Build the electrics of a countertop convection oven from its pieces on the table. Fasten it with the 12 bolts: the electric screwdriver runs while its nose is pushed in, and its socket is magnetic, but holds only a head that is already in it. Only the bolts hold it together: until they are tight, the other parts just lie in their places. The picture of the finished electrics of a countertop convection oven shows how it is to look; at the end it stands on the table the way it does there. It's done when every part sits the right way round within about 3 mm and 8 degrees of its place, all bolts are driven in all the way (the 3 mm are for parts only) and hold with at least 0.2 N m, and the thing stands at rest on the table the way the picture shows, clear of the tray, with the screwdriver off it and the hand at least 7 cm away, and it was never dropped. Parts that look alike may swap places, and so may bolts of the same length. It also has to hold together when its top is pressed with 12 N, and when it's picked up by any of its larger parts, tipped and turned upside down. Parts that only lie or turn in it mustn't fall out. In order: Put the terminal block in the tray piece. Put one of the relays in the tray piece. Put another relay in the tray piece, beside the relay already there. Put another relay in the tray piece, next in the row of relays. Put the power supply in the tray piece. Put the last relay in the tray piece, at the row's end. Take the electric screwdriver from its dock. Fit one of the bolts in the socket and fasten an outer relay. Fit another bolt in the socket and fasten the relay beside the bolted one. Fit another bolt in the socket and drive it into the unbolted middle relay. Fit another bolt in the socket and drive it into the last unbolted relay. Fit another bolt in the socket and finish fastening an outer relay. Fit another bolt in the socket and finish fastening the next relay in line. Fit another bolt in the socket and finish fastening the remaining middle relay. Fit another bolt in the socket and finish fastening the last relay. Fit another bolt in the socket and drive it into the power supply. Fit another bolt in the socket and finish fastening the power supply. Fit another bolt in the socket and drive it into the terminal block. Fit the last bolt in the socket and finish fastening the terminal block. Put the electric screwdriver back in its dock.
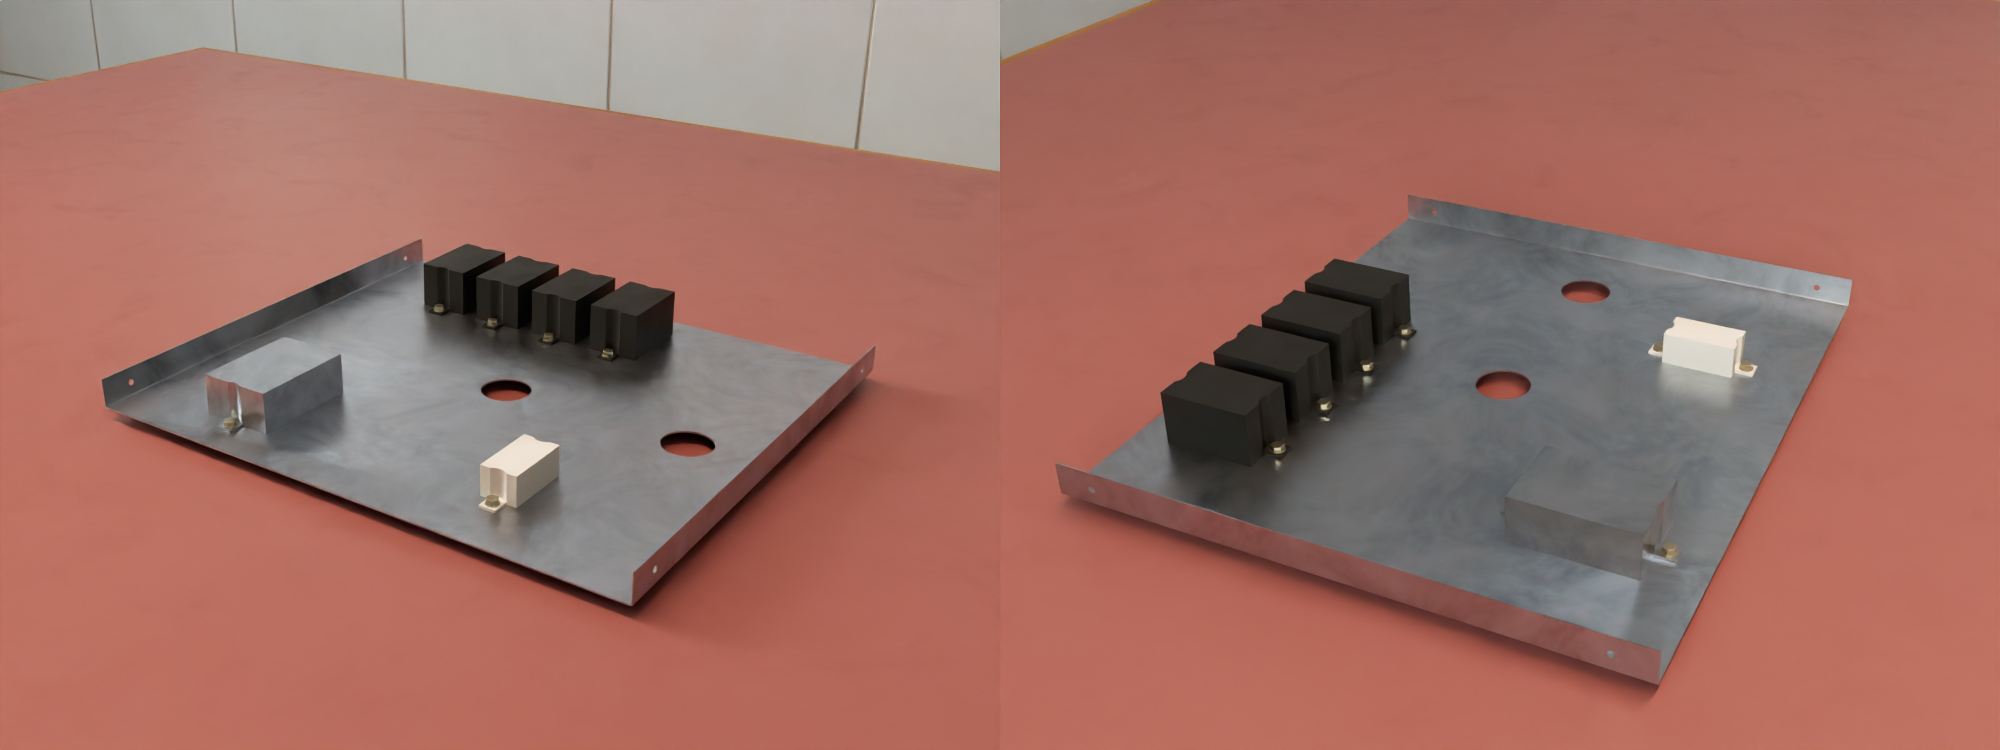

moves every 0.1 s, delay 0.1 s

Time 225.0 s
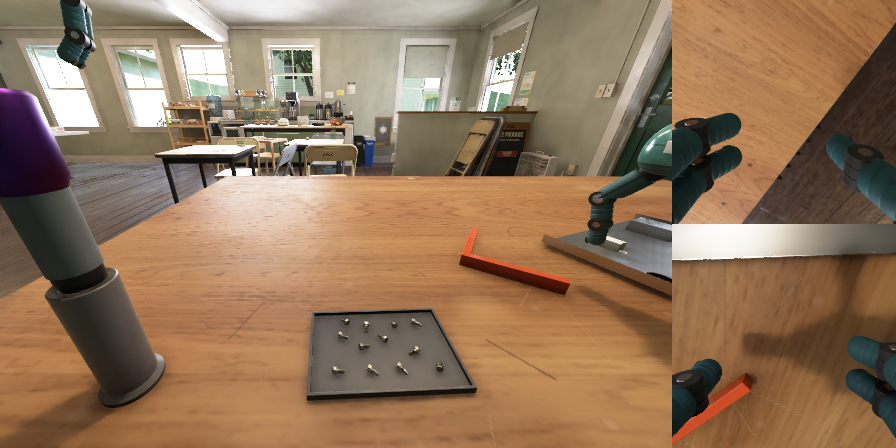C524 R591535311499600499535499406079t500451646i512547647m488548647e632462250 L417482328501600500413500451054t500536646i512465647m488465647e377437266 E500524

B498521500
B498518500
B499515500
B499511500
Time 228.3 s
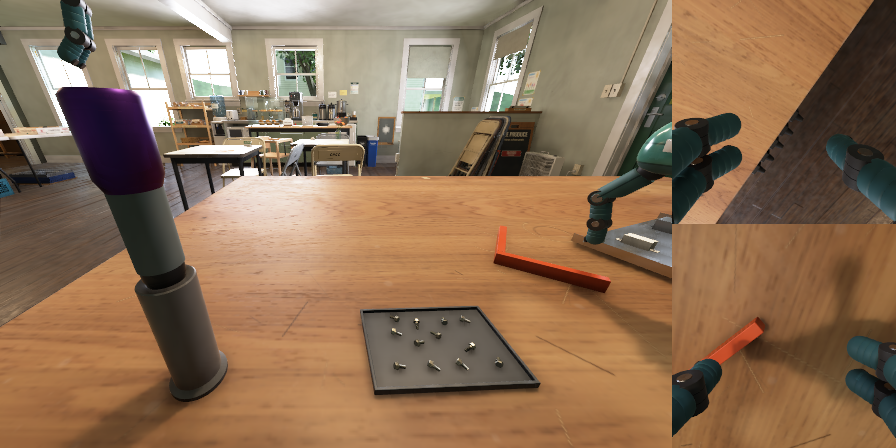C525 R593537312499600499536499407079t500451646i512547647m488548647e635465252 L419485330501600500413500451054t500536646i512465647m488465647e380439267 E500524

R474477497500493500500i500499500
R467470495500491500500m500499500
R464466492500490500500t500501500i500498500m500498500
R463465492500490500500t500503500i500497500m500497500
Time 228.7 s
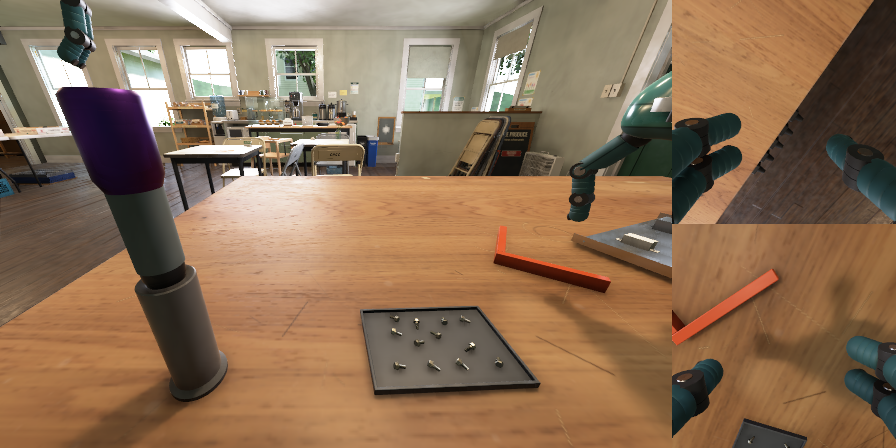C525 R581526311499600499546500411077t500452646i512547647m488547647e633464256 L419485330501600500413500451054t500536646i512465647m488465647e380439267 E500524

R461467494500490500500t500508500i500494500m500494500
R461467494500490500500t500513499i500490500m500491500
R462467492499490500500t500499500i500500501m500499500
R462466492499490500500t500495500i500503500m500503500
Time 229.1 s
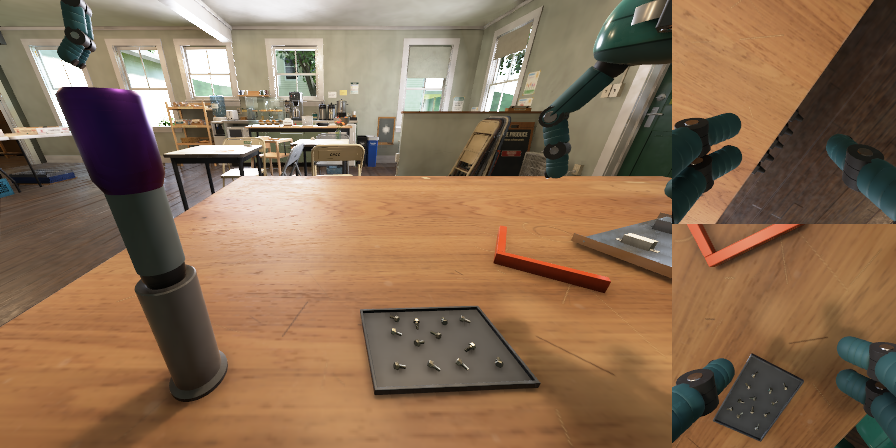C525 R564511308500600500559500420061t500462645i512540647m488540647e627464266 L419485330501600500413500451054t500536646i512465647m488465647e380439267 E500524

R460465491500489501500t500496500i500502500m500501500e475486529
R459465491500489501500t500498500i500501499m500502500e473477526
R459465490500490500500e470472525
R461467491500490500500i500501500m500501500e470467520
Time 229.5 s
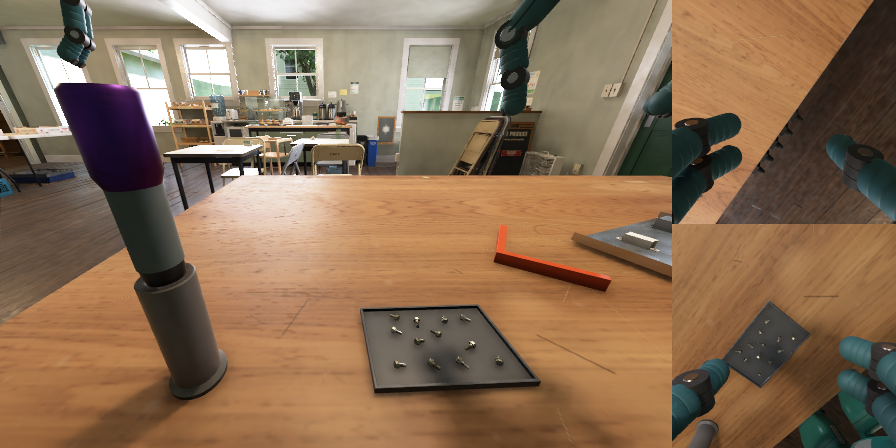C525 R547495304500600500572500430069t500456645i512542647m488543647e617458279 L419484330501600500413500451054t500536646i512465647m488465647e380439267 E500524

R463473492499490500500e470474518
R460474494500490501500e467472516
R456485493500490500500
R453494491500490500500e459489520
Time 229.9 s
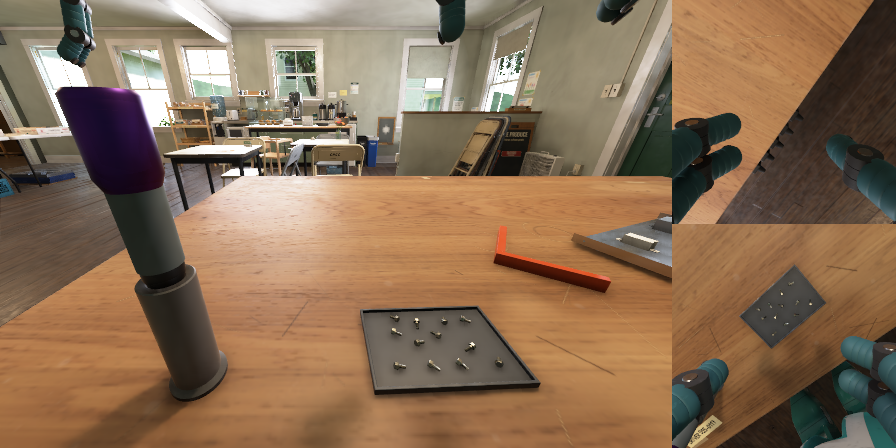C525 R529485301500600499581500442070t500456645i512543647m488543647e603445287 L419485329500600500413500451054t500536646i512465647m488465647e380439267 E500524

R451500490500490501500
R451505491500490501500
R450505492500490500500
R449506490500490500500
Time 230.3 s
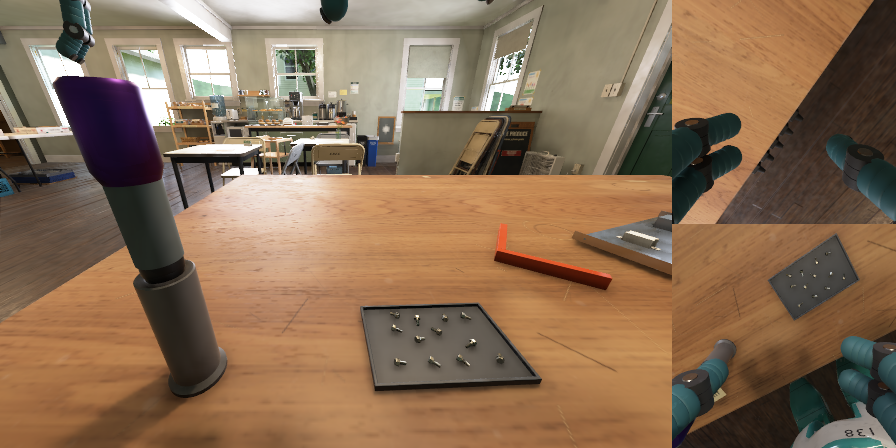C525 R508484297500600499589500455070t500456645i512543647m488543647e584441296 L419483330501600500413500451054t500536646i512465647m488465647e380439267 E500524

R449506488500490501500
R449506488501489501500
R449506491501489501500
R454506492500491501500
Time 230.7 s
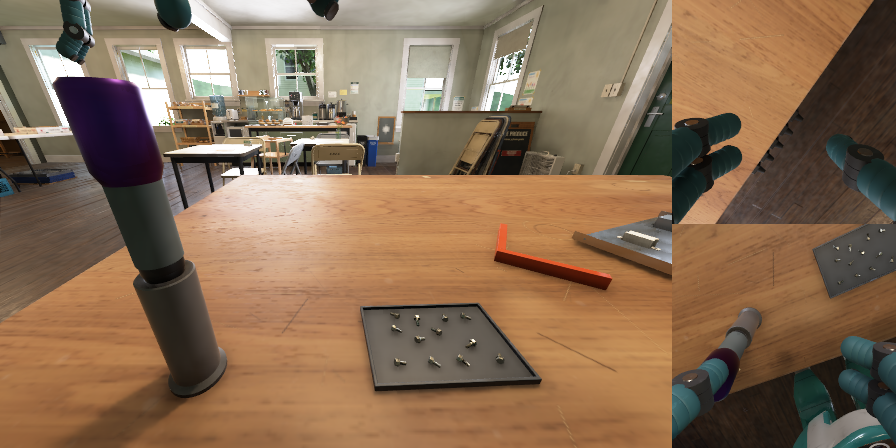C525 R485486292501600500595499470070t500456645i512543647m488543647e561441300 L419483330500600500413500451054t500536646i512465647m488465647e380439267 E500524

R460506493500492500500
R471504495501494500500
R481503497501496501500
R491502498500498501500
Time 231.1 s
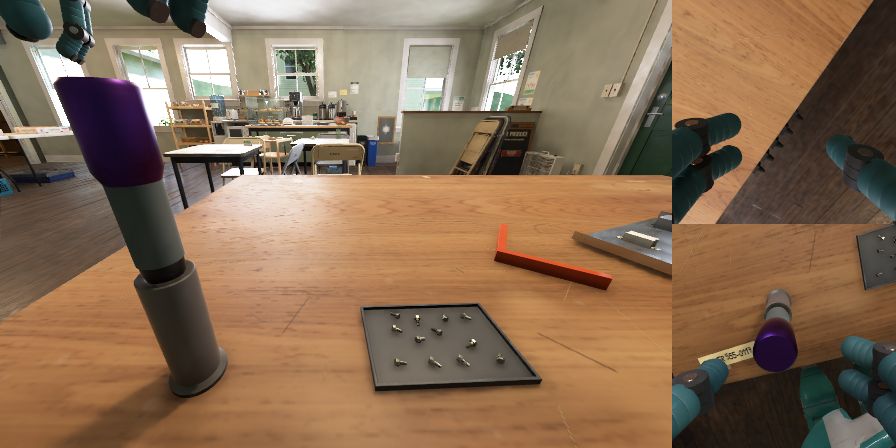C525 R470488290501600500598499480070t500456645i512543647m488543647e544442298 L419483330501600500413500451054t500536646i512465647m488465647e380439267 E500524

R497501499
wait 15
Rt500501500i500499500
R500501500
R500503499m500499500
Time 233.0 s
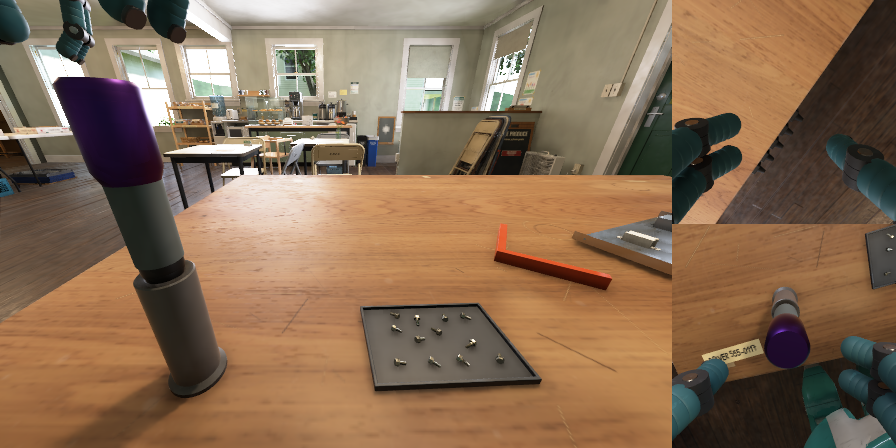C525 R468489290500600500598500481070t500456645i512543647m488543647e542442298 L419483330501600500413500451054t500536646i512465647m488465647e380439267 E500524

R501508499501500500500t500502500i500498500m500498500
R501514500t500507500i500495500m500495500
R501519500501500501500t500514498i500490499m500490499
R500523499t500521496i500484498m500484498
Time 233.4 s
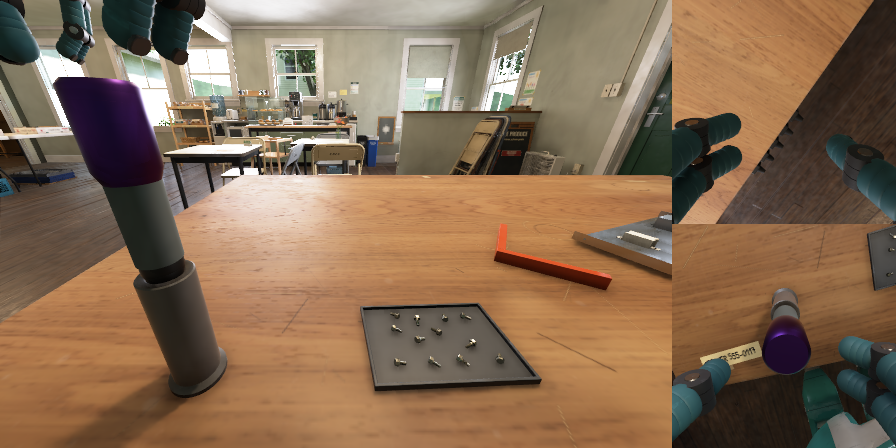C525 R469492289500600501598500481066t500458646i512541647m488541647e542444299 L419483330501600500413500451054t500536646i512465647m488465647e380439267 E500524

R500526499501500500500t500498500i500500501m500499500
R500527499t500495502i500501501m500501501
R500528500t500490502i500506501m500506501
R500528501t500498501i500501500m500501501e501512502
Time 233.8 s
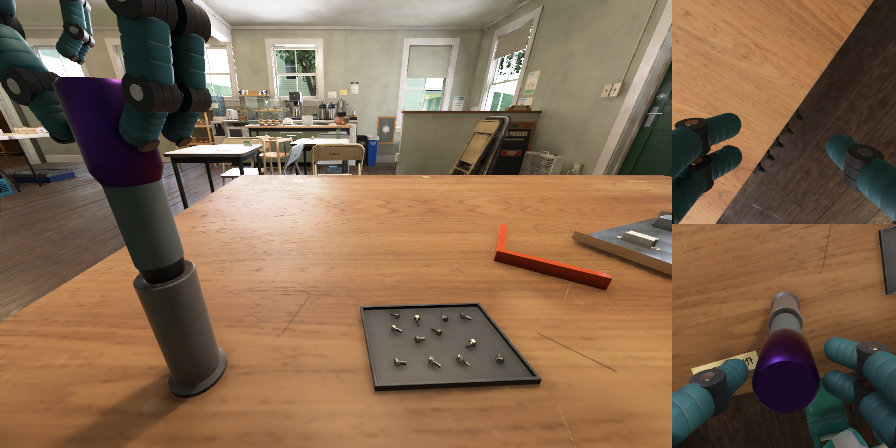C525 R469503289500600502598501481050t500466645i512534647m488534646e543449300 L419483330501600500413500451054t500536646i512465647m488465647e380439267 E500524

R500526502t500499500m500501500
R500522502
R500517501
R501511500
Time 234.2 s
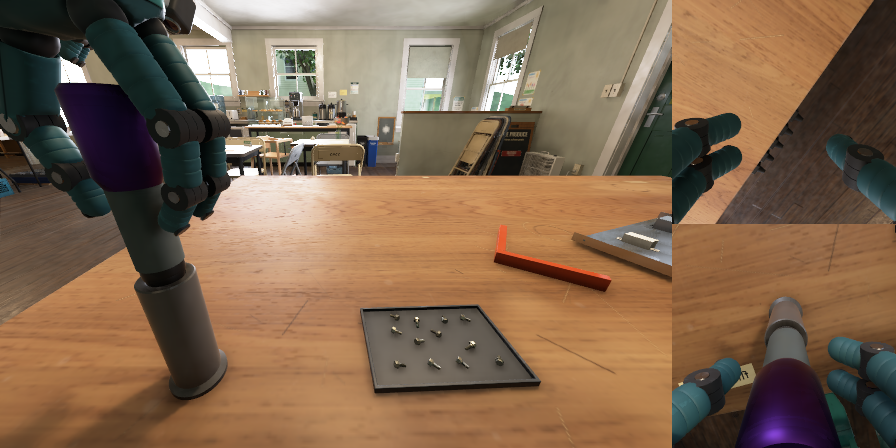C525 R469515290500600502598500481054t500464646i512536647m488535647e543455301 L419484330501600500413500451054t500536646i512465647m488465647e380439267 E500524

R501505499
R501502500
hold
hold
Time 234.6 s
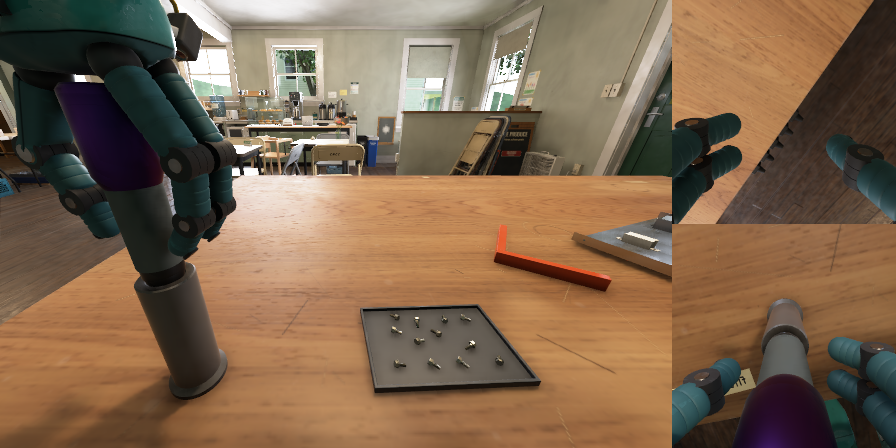C525 R469518290500600502598501481055t500464646i512536647m488535647e543457301 L419484330501600500413500451054t500536646i512465647m488465647e380439267 E500524

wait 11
Rt500502500i500498500m500498500
R500501499499500500500t500507499i500495499m500495499
R500503499t500512498i500491499m500491499
R500504500t500515497i500489498m500489498
R500504500t500496501i500502501m500502501
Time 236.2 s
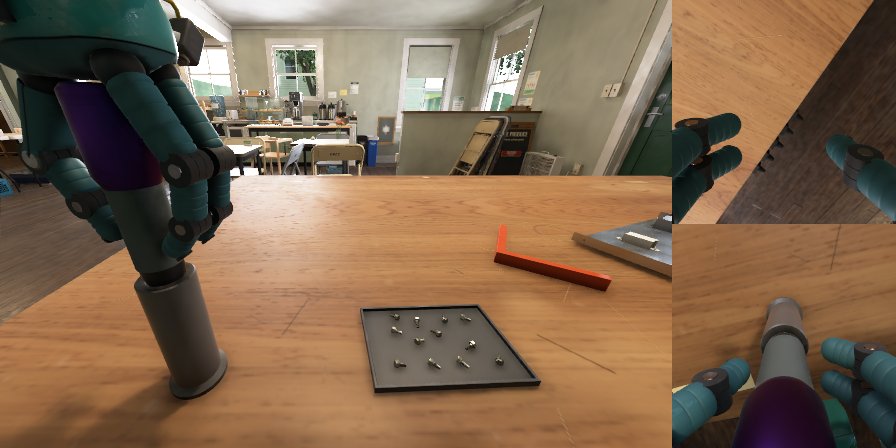C525 R469519289500600501598500481040t500472644i512529646m488529646e543458301 L419484330501600500413500451054t500536646i512465647m488465647e380439267 E500524

R499504500
R500504500
R500504500i500503500
R500500500
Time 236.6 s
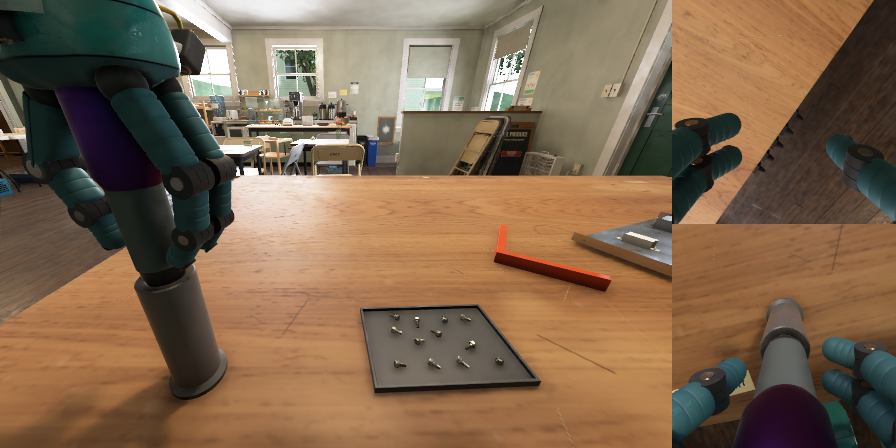C525 R469520290500600501598501481048t500467646i512532647m488532647e543459301 L419484330501600500413500451054t500536646i512465647m488465647e380439267 E500524

hold
hold
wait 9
Rt500503500i500497500m500497500
Rt500505500i500495500m500495500
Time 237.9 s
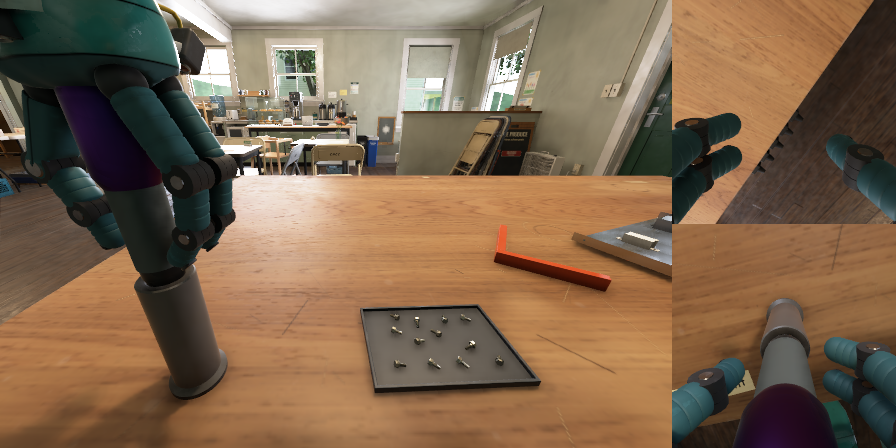C525 R469520289500600501598500481049t500466646i512533647m488533647e543458301 L419484330501600500413500451054t500536646i512465647m488465647e380439267 E500524

Rt500505500i500495500m500494500
Rt500505500i500495500m500494500
Rt500505500i500495500m500494500
Rt500506500i500495500m500494500
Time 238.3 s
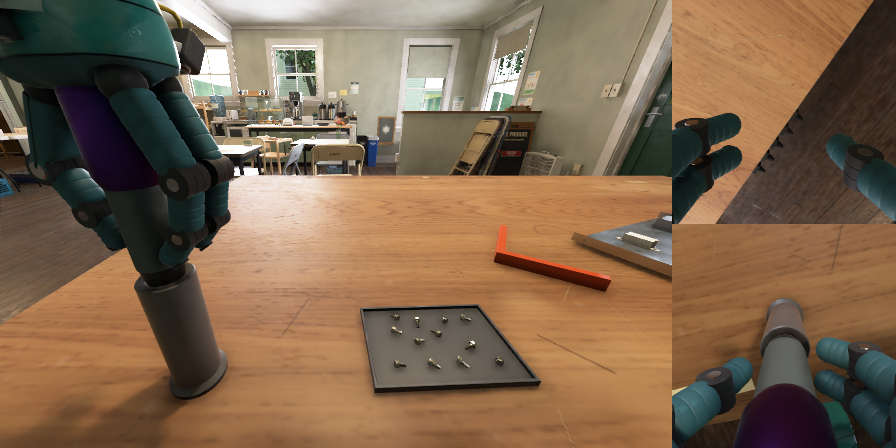C525 R469520289500600501598500481037t500472646i512527647m488526647e543458301 L419484330501600500413500451054t500536646i512465647m488465647e380439267 E500524

Rt500505500i500495500m500494500
Rt500506500i500495500m500494500
Rt500506500i500495500m500494500
Rt500501500i500495500m500494500
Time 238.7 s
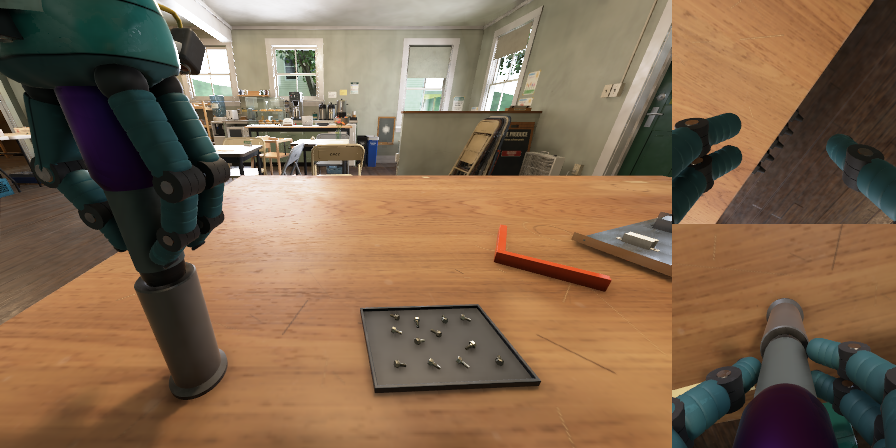C525 R469520289500600501598500481025t500478646i512522647m488520647e543458301 L419484330501600500413500451054t500536646i512465647m488465647e380439267 E500524

Ri500495500m500499500
Rt500511496i500493498m500491497
Rt500524490i500485494m500483493
Rt500534482i500477489m500474488
Rt500533482i500477489m500474488
hold
Ri500477490
R501498500t500532483m500474488
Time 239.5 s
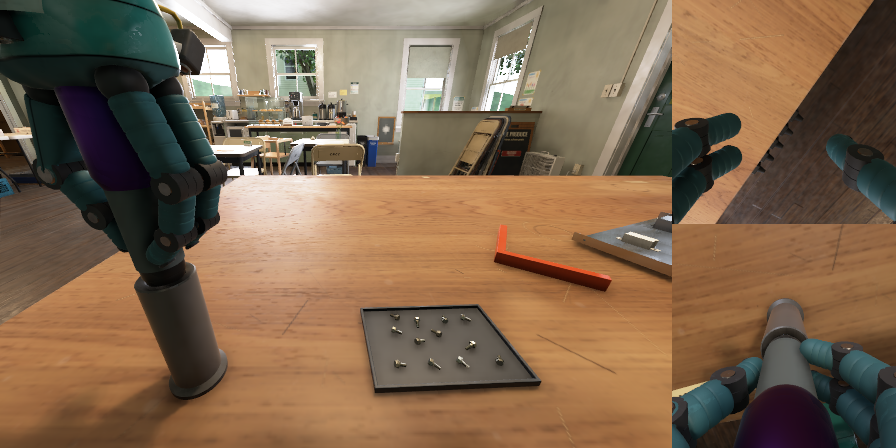C525 R469520290500600501598501481020t500480645i512518646m488518647e543459301 L419484330501600500413500451054t500536646i512465647m488465647e380439267 E500524

R501495500
R501490500
R500484500
R499477501
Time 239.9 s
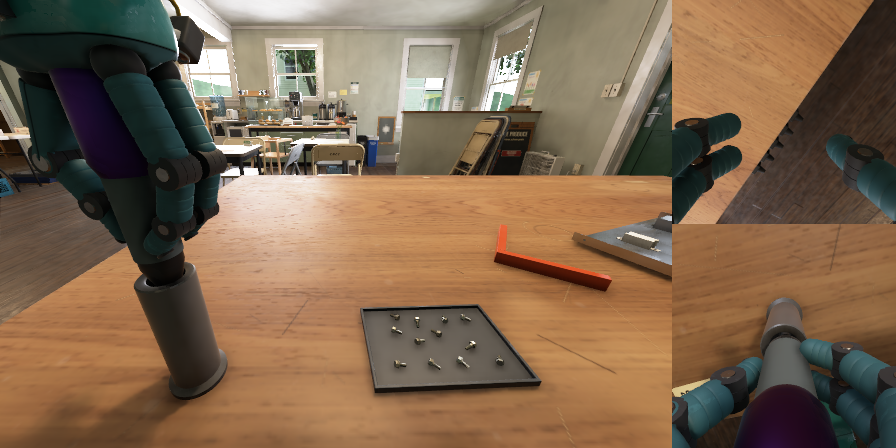C525 R469517289500600501598500481020t500480645i512518646m488518647e543457301 L419484330501600500413500451054t500536646i512465647m488465647e380439267 E500524

R499471501
R499467501
R500464500
R500462499
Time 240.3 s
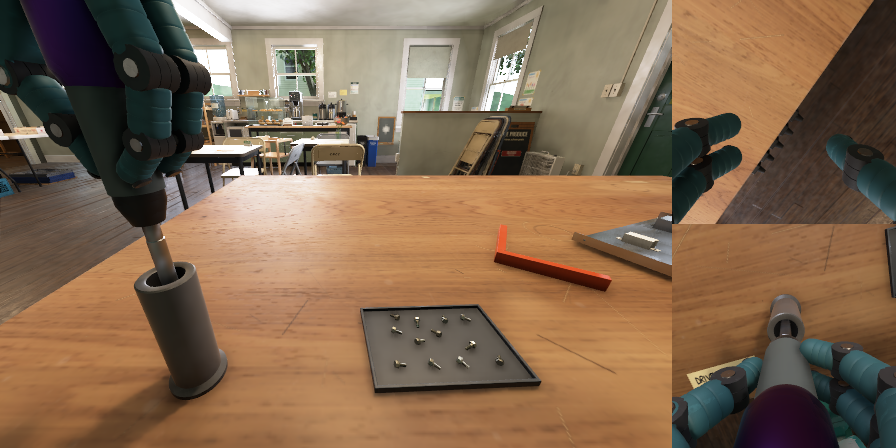C525 R469505290500600501598501481020t500481645i512518646m488518647e543451300 L419484330501600500413500451054t500536646i512465647m488465647e380439267 E500524

R500462500
R500466501
R500470500
R500478500
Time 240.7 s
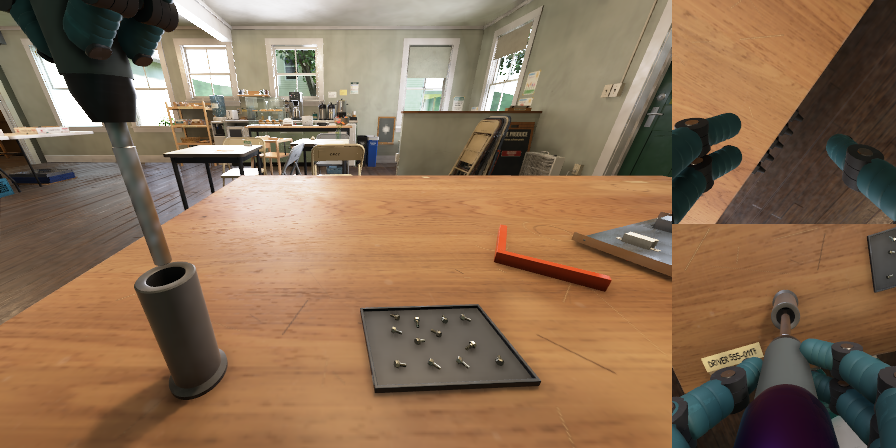C525 R469490290500600501598501481020t500481645i512518646m488518647e543443298 L419484330501600500413500451054t500536646i512465647m488465647e380439267 E500524

R501486500
R501494500
hold
hold
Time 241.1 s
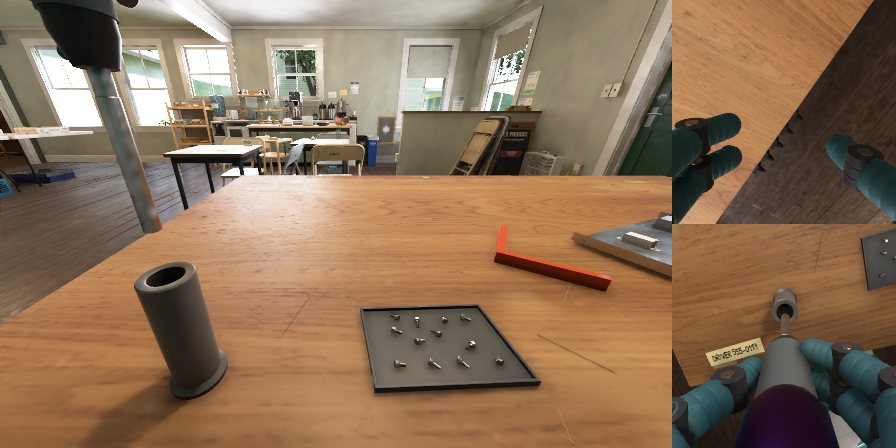C525 R469485290500600501598501481020t500481645i512518646m488518647e543439297 L419484330501600500413500451054t500536646i512465647m488465647e380439267 E500524

R500499500
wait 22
B500498500
B500496500
B500493500
B500491500
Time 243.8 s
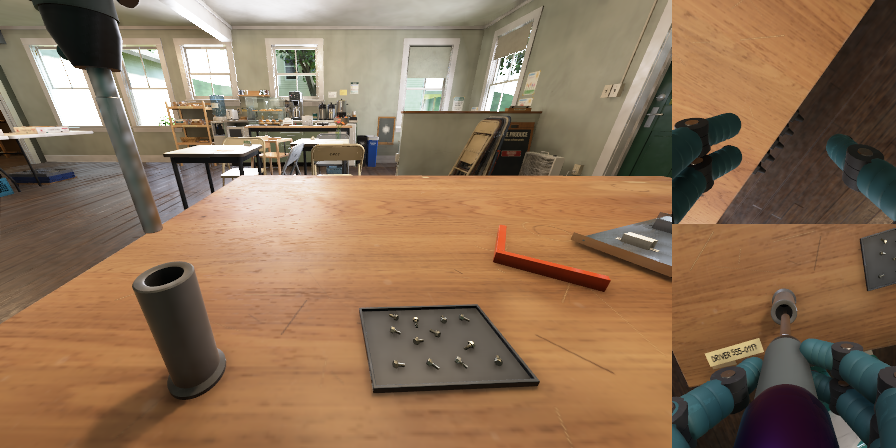C525 R469485290500600501598500481020t500481645i512518646m488518647e543439297 L420484330501600500413500451054t500536646i512465647m488465647e380439267 E500524

B500488500
B500486500
B500484500
B500482500
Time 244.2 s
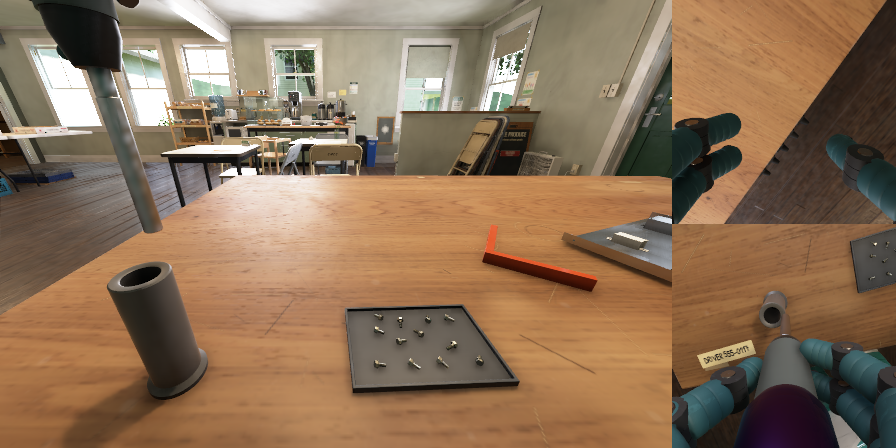C524 R472485291500600501598500482020t500481645i512518646m488518647e546440299 L422485330501600500413500450054t500536646i512465647m488465647e383440267 E500524

B500479499
B500477499
B500475500
B500474500
